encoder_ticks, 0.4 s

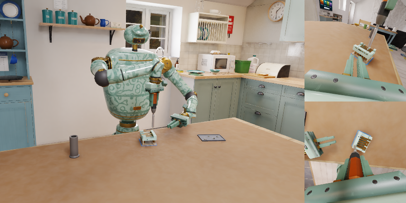R joints 93 19 -75 99 135 -132 108, 464 -51 220, -3 -1 -100, 33 -94 0, 29. L joints 33 41 -51 99 129 -33 107, 487 58 79, 31 -93 -20, -95 -32 0, 11. Torso joints 277. Base. Camera 1618 -724 549, -84 49 -23, 49 87 4
3102,2267,1195,3176,3581,549,3275,29,2428,2513,1473,3170,3515,1670,3269,11,277,0,0,2048

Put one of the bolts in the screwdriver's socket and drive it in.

3089,2272,1195,3181,3564,555,3269,19,2427,2513,1473,3170,3515,1670,3268,11,277,0,0,2048
